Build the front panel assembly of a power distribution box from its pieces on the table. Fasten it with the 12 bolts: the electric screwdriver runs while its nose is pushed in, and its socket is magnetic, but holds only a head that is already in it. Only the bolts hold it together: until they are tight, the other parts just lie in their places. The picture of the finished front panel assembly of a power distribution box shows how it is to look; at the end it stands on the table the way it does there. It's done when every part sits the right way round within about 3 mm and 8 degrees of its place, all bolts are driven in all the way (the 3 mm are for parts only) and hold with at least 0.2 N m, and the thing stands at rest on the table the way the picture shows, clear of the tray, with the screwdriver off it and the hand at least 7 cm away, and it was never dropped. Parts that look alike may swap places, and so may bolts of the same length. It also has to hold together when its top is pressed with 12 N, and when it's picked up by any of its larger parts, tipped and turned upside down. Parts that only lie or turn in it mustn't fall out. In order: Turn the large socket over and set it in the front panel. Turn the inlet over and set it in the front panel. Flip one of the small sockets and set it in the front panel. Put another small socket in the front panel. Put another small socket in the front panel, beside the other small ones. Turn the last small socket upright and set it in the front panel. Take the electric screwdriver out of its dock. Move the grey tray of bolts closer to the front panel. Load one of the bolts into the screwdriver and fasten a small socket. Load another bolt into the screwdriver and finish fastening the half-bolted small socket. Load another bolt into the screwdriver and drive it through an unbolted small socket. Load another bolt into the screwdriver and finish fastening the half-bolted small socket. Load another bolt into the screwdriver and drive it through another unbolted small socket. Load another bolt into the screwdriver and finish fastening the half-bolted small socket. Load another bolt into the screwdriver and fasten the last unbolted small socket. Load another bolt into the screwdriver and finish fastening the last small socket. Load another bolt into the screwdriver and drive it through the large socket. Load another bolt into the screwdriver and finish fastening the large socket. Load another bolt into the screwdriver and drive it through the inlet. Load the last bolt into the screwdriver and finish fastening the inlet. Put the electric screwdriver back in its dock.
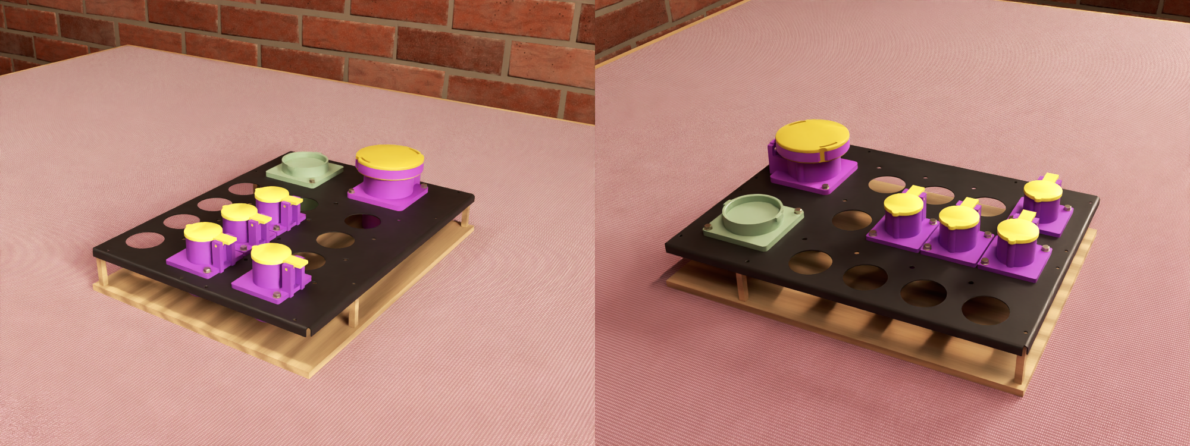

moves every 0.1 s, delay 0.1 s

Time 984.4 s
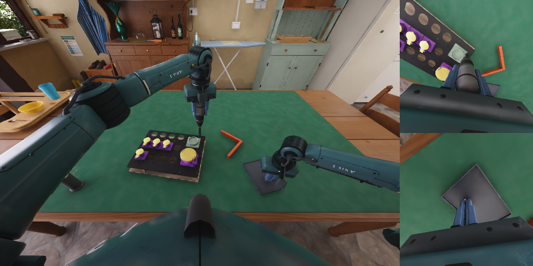C544 R568636320502600504403501523002e621561268 L497587367500600500597500525035e444541315 E500544

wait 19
L500500500
L500502500
L500504500
L500503500
L500502500
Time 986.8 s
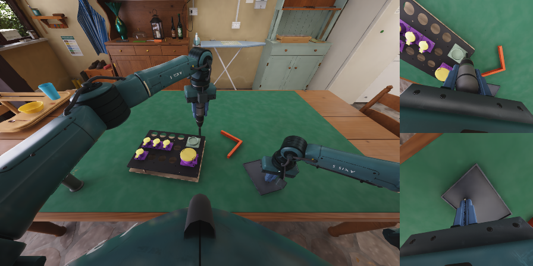C544 R568635320502600504403501523002e621561268 L497588368500600500597500525035e444542315 E500544

hold
L500501500
L500501500
L500501500
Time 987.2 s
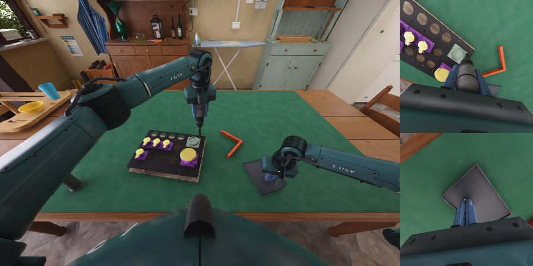C544 R568636320502600504403501523002e621561268 L497589368500600500597500525035e444542315 E500544

L500501500
L500501500
L500501500
L500501500
